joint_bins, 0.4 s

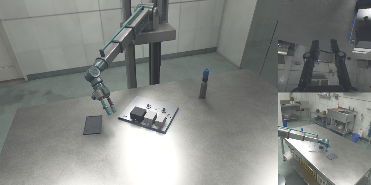R joints 39 79 155 155 44 -64 87, 777 -415 103, 63 28 -72, -57 81 -18, 24. Torso joints 690. Base. Camera 1682 -464 831, -80 19 -57, 25 97 -4

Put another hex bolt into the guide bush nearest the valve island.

147 119 145 145 173 137 126 63 128 128 128 128
